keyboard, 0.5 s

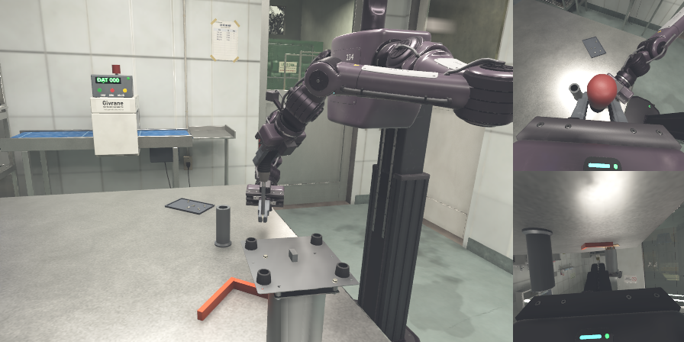R 27 365 892, -8 32 -94, 100 0 -8, 2. L 25 200 881, -39 73 56, 82 0 58, 33. Base. Camera 447, 1 25 97, 100 -3 0

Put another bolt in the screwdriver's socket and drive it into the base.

R> a1 s1 q2 x1 L> x33
